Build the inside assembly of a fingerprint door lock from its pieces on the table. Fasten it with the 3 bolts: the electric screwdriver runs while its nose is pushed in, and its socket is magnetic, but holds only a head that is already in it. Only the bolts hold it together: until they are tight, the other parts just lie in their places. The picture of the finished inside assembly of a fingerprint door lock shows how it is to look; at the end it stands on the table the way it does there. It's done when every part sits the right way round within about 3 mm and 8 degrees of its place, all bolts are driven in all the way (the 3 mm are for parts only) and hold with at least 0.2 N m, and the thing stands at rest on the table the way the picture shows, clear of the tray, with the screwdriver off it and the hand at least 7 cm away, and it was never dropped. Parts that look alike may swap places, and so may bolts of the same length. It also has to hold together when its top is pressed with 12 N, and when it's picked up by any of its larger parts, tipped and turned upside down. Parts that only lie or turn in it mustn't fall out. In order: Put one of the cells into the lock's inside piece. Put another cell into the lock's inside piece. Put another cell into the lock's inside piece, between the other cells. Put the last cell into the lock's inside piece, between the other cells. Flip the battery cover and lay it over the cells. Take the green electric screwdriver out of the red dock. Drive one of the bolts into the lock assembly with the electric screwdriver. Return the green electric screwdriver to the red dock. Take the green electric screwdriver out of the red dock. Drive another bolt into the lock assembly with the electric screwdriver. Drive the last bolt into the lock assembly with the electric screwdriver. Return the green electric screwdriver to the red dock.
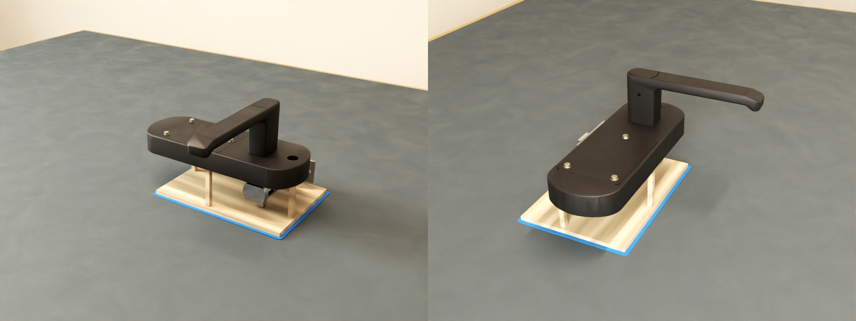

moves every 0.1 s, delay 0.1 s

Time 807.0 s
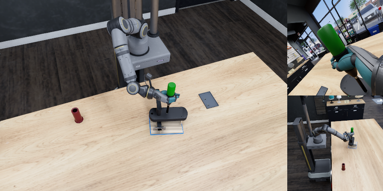C552 R542705413593517534535493407000t513542600i520547602m504533601e469655482

hold
Rm500501502
Rt492514492
hold
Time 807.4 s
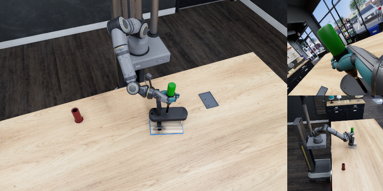C552 R542705413593516534535493407000t513542600i519547601m504533600e469655482

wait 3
R500500500
hold
hold
R499500500
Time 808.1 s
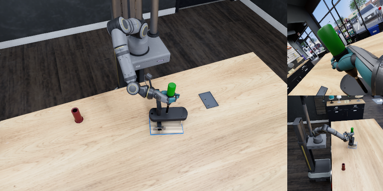C552 R542706413593516534535493407000t513542600i519547601m504533601e469656482

R499500500
hold
R500501500
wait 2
R500501499
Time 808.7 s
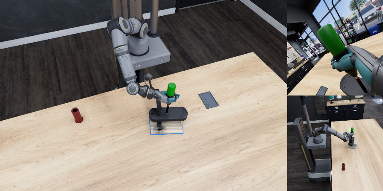C552 R542706413593517534535493407000t513542600i519547601m504533601e469656481

R500502499
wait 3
R500502500
hold
hold
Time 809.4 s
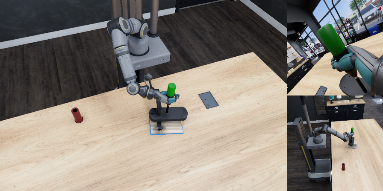C552 R542706413593517534535493407000t513542600i519547601m504533601e469656481

hold
hold
hold
hold
